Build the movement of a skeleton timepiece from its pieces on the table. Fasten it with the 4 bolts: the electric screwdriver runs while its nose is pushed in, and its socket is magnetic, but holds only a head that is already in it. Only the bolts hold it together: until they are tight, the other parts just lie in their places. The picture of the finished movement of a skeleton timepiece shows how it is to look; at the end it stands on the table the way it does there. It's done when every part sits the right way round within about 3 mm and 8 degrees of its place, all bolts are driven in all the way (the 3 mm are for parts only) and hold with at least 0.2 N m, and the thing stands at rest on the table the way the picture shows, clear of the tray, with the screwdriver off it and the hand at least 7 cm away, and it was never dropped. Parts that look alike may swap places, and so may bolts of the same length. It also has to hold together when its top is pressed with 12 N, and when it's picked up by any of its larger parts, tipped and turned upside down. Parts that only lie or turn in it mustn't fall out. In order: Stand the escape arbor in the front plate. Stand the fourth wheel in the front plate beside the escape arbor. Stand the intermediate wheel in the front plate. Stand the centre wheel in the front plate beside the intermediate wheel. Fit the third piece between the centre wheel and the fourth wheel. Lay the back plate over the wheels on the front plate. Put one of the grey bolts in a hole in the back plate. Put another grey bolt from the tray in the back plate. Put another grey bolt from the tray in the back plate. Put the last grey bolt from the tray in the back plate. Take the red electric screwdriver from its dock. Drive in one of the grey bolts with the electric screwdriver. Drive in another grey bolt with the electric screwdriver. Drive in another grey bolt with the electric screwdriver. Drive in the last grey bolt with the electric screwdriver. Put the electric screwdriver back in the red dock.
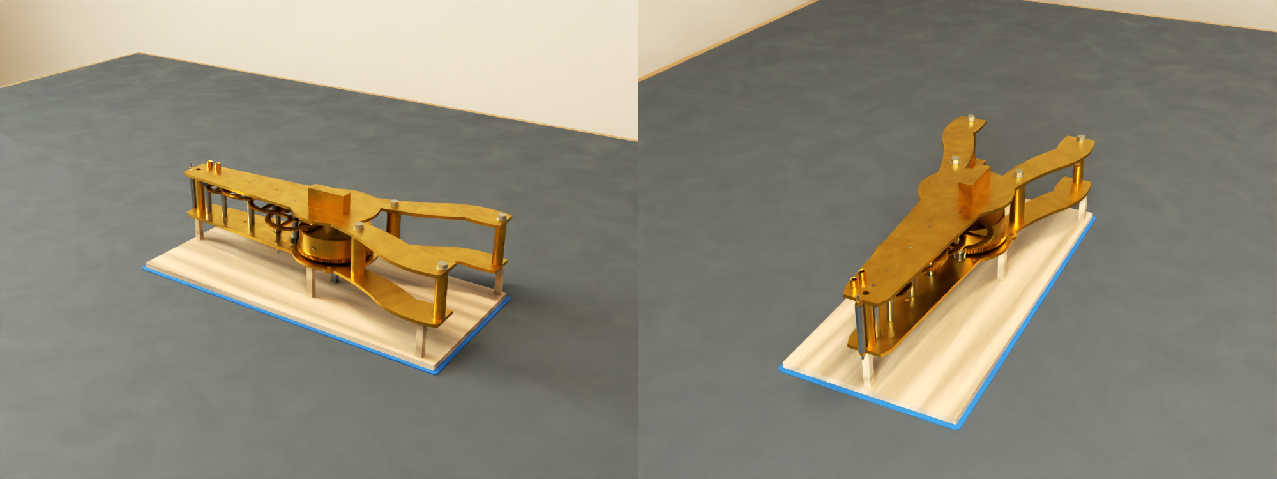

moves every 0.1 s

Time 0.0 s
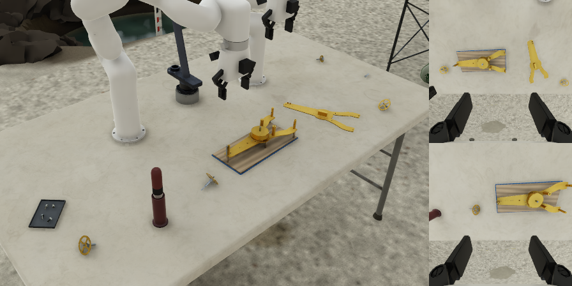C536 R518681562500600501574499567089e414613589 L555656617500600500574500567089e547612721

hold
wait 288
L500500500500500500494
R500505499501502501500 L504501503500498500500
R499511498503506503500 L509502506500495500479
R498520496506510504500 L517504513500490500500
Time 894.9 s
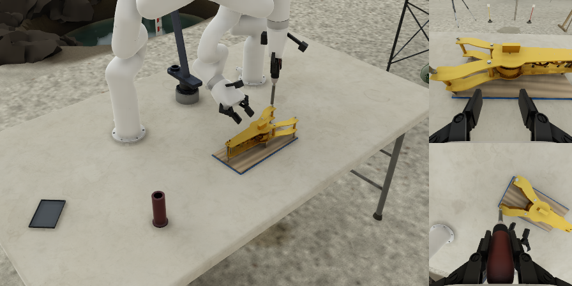C536 R557691624506600498469500405030e450617601 L531736611563546438430500429061e537618683

R502502497
hold
R501500500
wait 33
R500498500
hold
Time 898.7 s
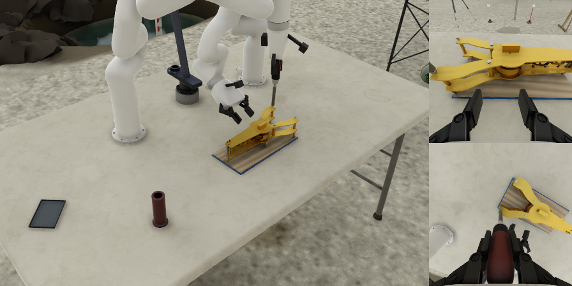C536 R558692623507600498469501405030e450617601 L531736611563546438430500429061e537618683

R500498500
hold
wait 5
R499500500
hold
R500499500
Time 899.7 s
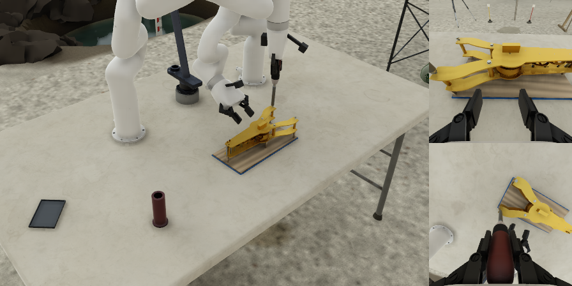C536 R557692623507600498469501405030e450617601 L531736611563546438430500429061e537618683

hold
hold
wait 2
R501499501
hold
hold
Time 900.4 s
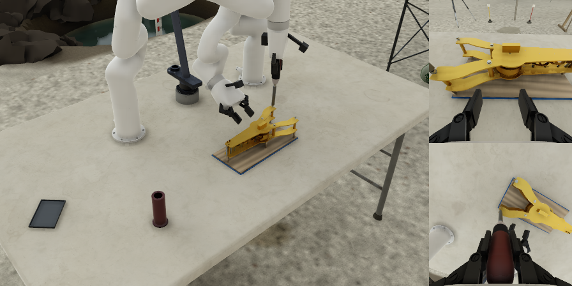C536 R558691623507600498469501405030e450617601 L531736611563546438430500429061e537618683

hold
R500500500
hold
hold
R500499500
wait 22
R500501500
R500504500
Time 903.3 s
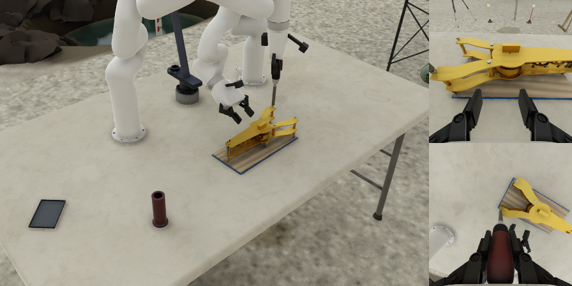C536 R558692623507600498469501405030e450617601 L531736611563546438430500429061e537618683

R500506500
R500508501
R500509500
hold
R498507500
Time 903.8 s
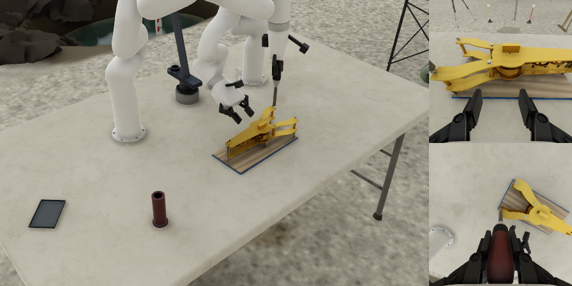C536 R559693623508600497469500405030e451618601 L531736611563546438430500429061e537618683

R498508501
hold
R499507505
R499506505
hold
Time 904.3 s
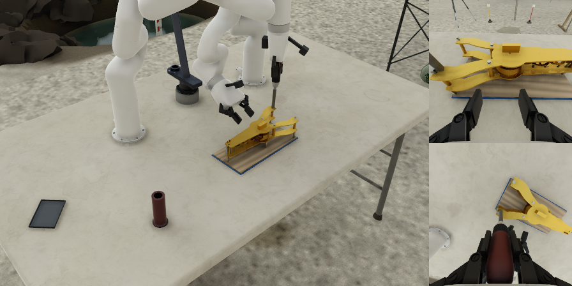C536 R558694622506600495468497405030e451618601 L531736611563546438430500429061e537618683

R500505505
R500505505
R500506505
hold
R499506505
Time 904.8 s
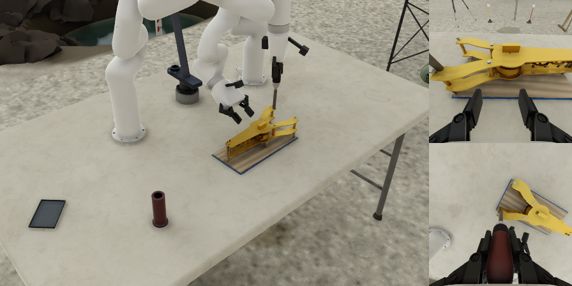C536 R558695622507600496469498405030e451618601 L531736611563546438430500429061e537618683

R499507504
R498508504
hold
hold
R498508503
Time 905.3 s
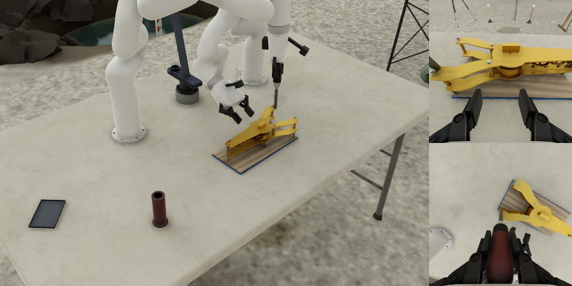C536 R559695623508600497469500405030e451618601 L531736611563546438430500429061e537618683

R497509502
hold
R497509500
hold
hold
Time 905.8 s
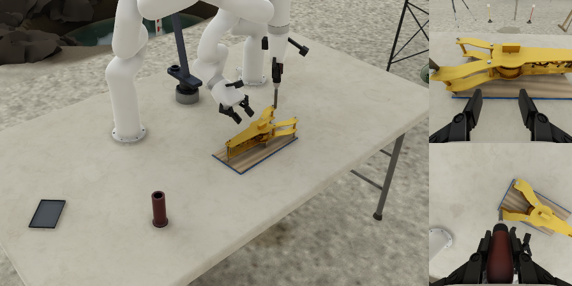C536 R559695623508600498469500405030e451618601 L531736611563546438430500429061e537618683

R498509501
hold
hold
hold
hold
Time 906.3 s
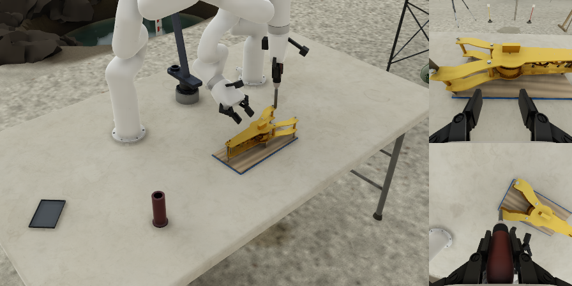C536 R559695623508600498469500405030e451618601 L531736611563546438430500429061e537618683

hold
hold
hold
hold
hold
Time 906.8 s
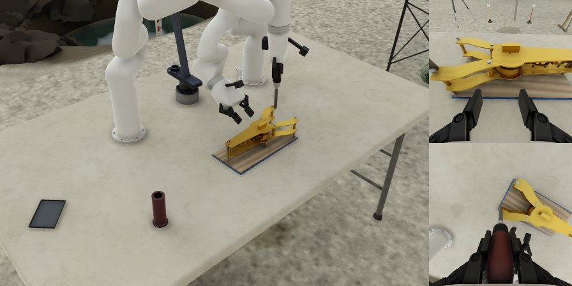C536 R559695623508600498469500405030e451618601 L531736611563546438430500429061e537618683

hold
hold
hold
R498509501
hold
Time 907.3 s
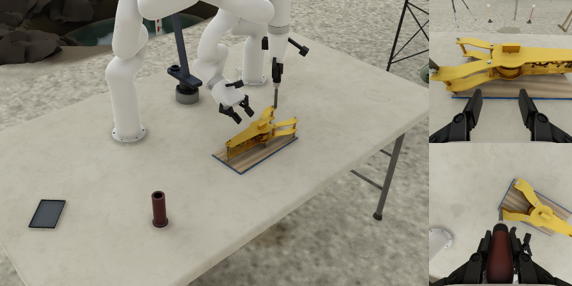C536 R559695623508600498469500405030e451618601 L531736611563546438430500429061e537618683

hold
hold
hold
hold
hold
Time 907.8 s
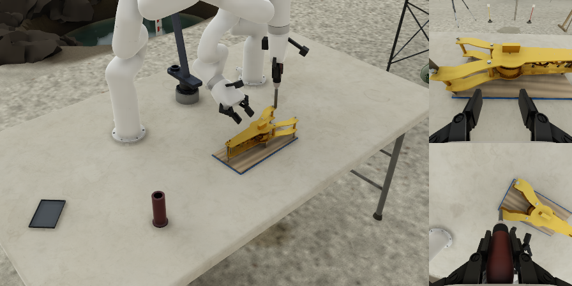C536 R559695623508600498469500405030e451618601 L531736611563546438430500429061e537618683

hold
hold
hold
hold
hold
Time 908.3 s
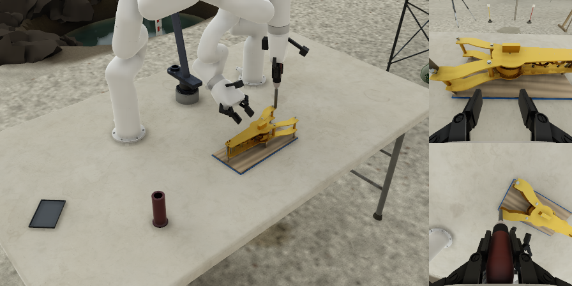C536 R559695623507600498469500405030e451618601 L531736611563546438430500429061e537618683

hold
hold
hold
hold
hold
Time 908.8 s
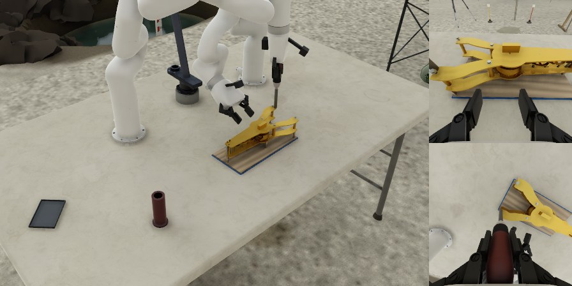C536 R559695623508600498469500405030e451618601 L531736611563546438430500429061e537618683

hold
hold
hold
hold
hold
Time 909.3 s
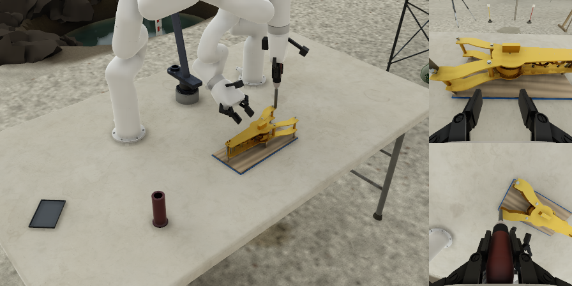C536 R559695623508600498469500405030e451618601 L531736611563546438430500429061e537618683

hold
hold
hold
hold
hold
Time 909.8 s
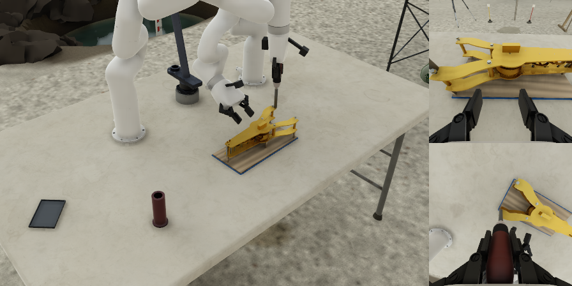C536 R559695623508600498469500405030e451618601 L531736611563546438430500429061e537618683

hold
hold
hold
hold
hold
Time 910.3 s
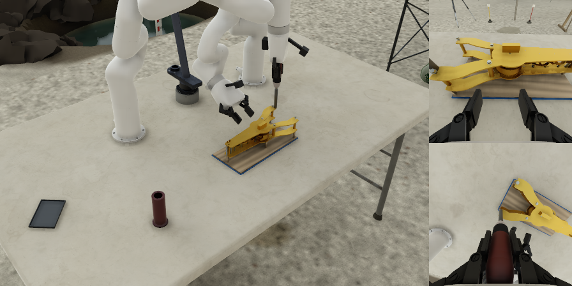C536 R559695623508600498469500405030e451618601 L531736611563546438430500429061e537618683

hold
hold
hold
hold
hold
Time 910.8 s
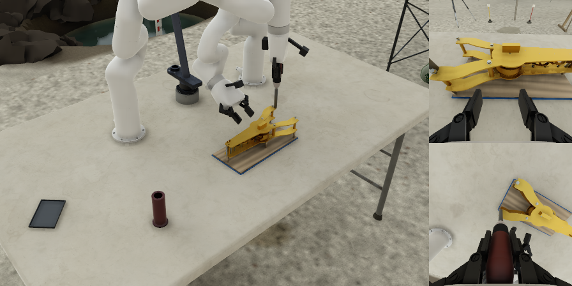C536 R559695623508600498469500405030e451618601 L531736611563546438430500429061e537618683

hold
hold
hold
hold
hold
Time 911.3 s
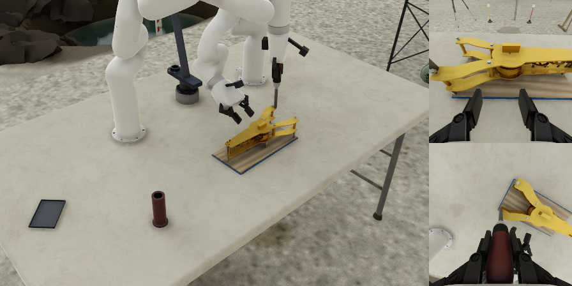C536 R559695623508600498469500405030e451618601 L531736611563546438430500429061e537618683

hold
hold
hold
hold
hold
